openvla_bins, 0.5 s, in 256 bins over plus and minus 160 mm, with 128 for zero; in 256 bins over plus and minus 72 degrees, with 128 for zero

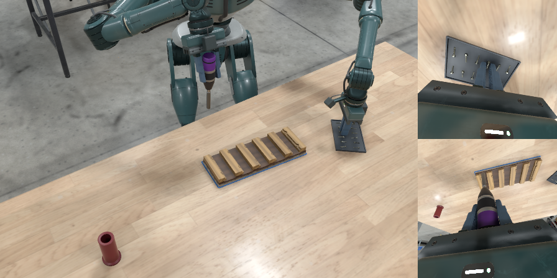R 3 -176 1141, 17 90 40, 89 -32 34, 36. L 452 -30 1373, -1 72 69, -1 -69 72, 9. Base. Camera 949, 1 -72 -70

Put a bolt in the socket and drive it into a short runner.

136 127 129 128 128 128 0 128 125 125 128 128 128 13 128 128 128
